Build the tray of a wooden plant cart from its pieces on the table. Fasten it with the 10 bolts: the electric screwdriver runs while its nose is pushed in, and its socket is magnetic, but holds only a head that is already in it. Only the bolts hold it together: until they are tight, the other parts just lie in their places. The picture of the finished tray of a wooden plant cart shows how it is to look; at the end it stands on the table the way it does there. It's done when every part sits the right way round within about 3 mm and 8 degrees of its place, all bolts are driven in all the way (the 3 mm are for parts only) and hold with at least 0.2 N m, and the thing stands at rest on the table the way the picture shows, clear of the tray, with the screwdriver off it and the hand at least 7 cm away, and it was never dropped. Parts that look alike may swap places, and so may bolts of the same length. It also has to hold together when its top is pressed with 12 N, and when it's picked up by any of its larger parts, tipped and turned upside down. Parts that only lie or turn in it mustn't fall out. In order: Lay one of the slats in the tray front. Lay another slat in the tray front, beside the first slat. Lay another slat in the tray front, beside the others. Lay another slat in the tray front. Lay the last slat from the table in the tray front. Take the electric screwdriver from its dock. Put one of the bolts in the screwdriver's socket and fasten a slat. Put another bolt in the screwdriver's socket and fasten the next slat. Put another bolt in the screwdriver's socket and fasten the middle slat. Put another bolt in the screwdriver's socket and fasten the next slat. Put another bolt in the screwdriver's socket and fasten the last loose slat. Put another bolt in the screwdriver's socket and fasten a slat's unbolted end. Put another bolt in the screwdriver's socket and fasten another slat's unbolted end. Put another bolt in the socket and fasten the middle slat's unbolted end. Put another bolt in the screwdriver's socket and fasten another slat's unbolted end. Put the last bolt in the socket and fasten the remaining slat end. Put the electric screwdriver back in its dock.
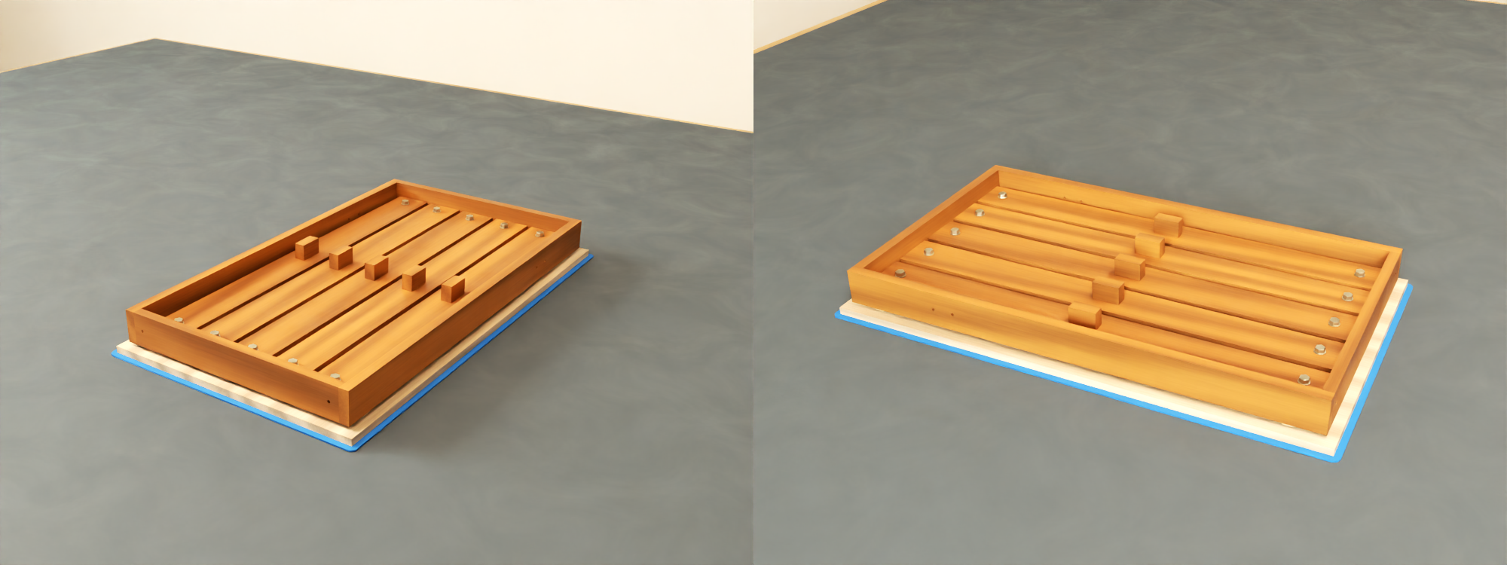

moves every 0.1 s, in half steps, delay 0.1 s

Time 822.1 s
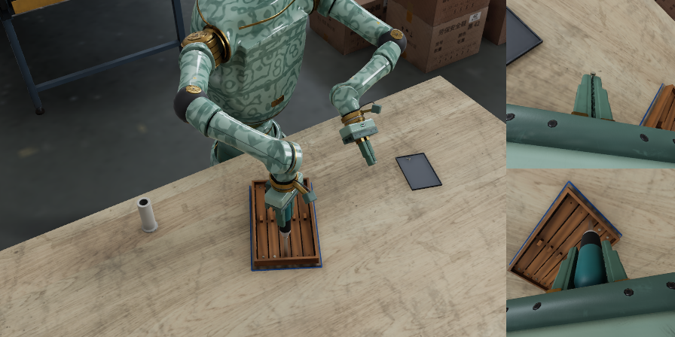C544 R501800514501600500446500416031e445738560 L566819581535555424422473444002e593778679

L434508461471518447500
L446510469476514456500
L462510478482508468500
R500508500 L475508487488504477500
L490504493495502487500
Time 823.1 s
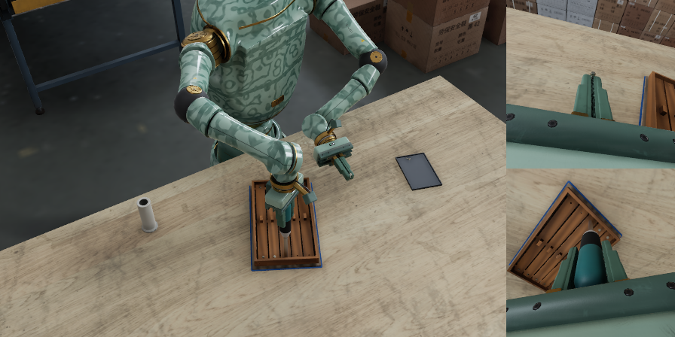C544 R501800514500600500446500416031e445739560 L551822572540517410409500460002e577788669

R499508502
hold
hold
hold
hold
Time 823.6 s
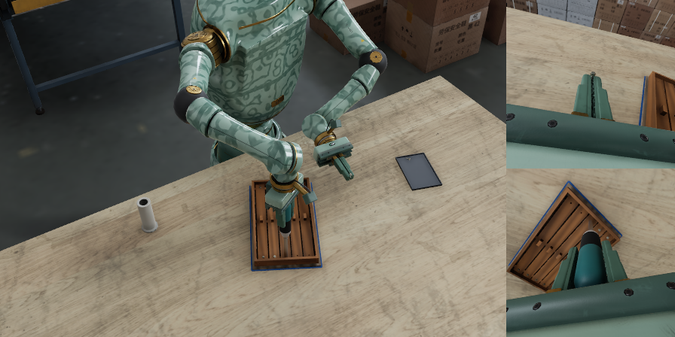C544 R501801514500600500446500416031e445739560 L551822572540517410409500459002e577788669

hold
R498508499
hold
hold
hold
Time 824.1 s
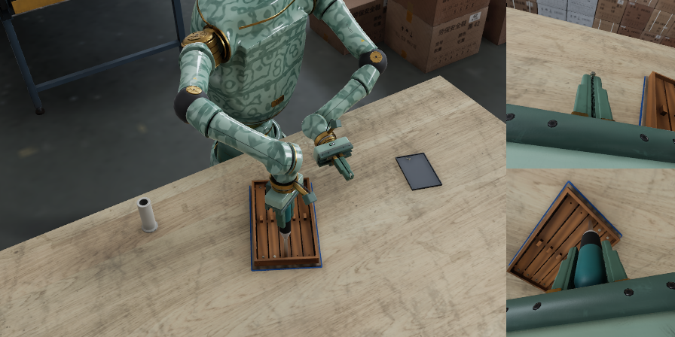C544 R501801514501600500446500416031e445739560 L551822572540517410409500459002e577788669

hold
hold
hold
hold
hold
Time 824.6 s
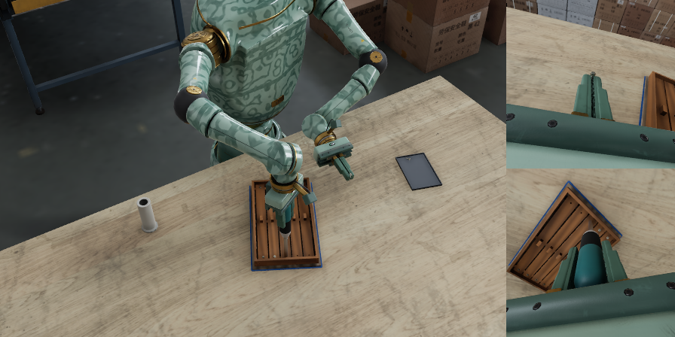C544 R501801514501600500446500416031e445739560 L551822572540517410409500459002e577788669

hold
L500500500
hold
hold
hold
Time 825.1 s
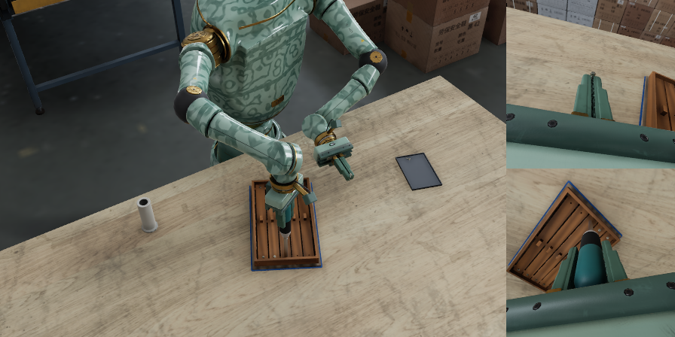C544 R501801514501600500446500416031e445739560 L551822572540517410409500459002e577788669

hold
hold
hold
hold
hold
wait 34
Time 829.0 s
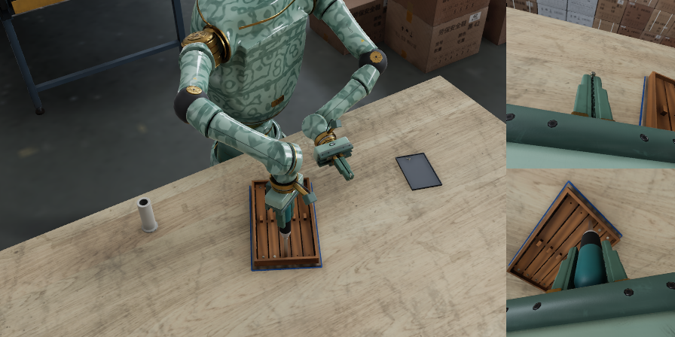C544 R501801514501600500446500416031e445739560 L551822572540517410409500459002e577788669

hold
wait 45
R497502501
R499496502
R499490502
R503480503500502500500
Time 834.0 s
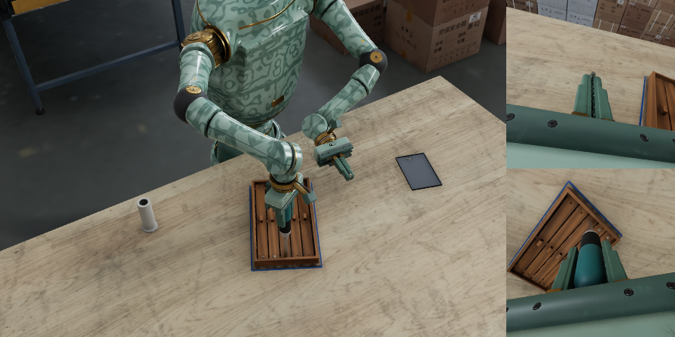C544 R501800514501600500446500416031e444739560 L551822572540517410409500459002e577788669

R507462510500504500500
R515448520500504500500
R522450530500506500500
R531452538500510500500
R541452551500512500500
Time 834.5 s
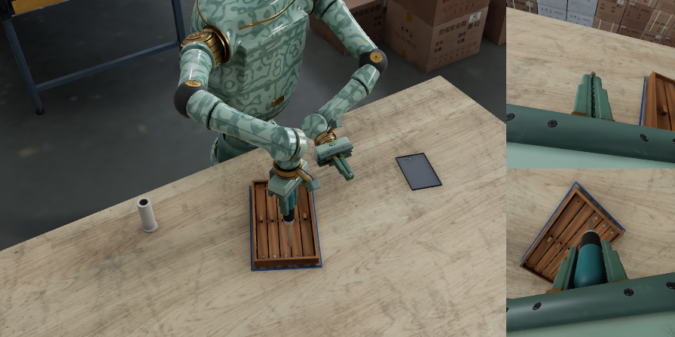C544 R504791518501600500443500418031e445734560 L551822572540517410409500459002e577788669

R549456562500512500500e520470509
R557464568500512500500
R558472570500512500500
R558480572500512500500
R558480572500510500500
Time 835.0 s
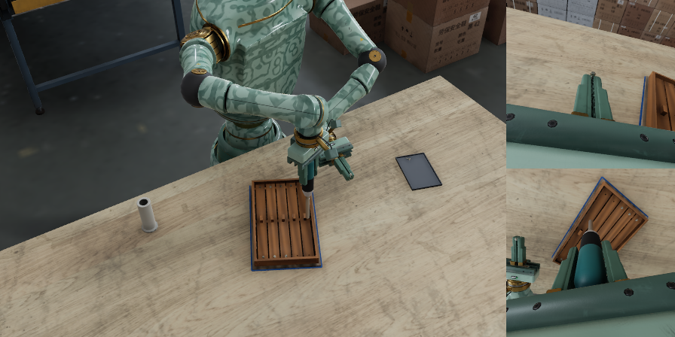C544 R518781535500600499434500425031e451727562 L551822572540517410409500459002e576788669

R555482573500510500500
R557482574501512498500
R559482575503512499500
R558480572500512500500
R558480572500512500500
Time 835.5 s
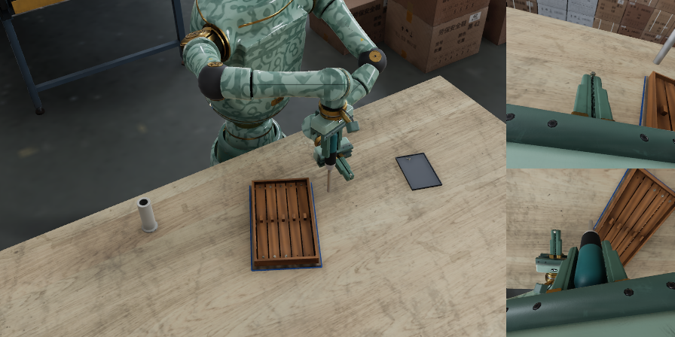C544 R535777554500600500426500433031e463725565 L551822572540517410409500459002e576788669

R553480563500510500500
R542482552500508500500
R532484541501508498500
R523488528
R514494517500502500500
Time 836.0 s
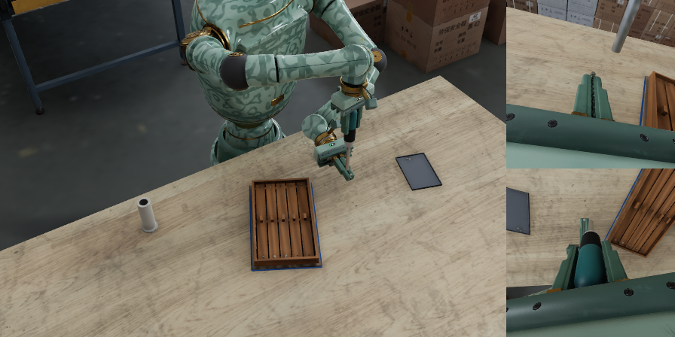C544 R548772570500600500419500441031e476722571 L551822572540517410409500459002e576788669

hold
R499496502
hold
hold
hold
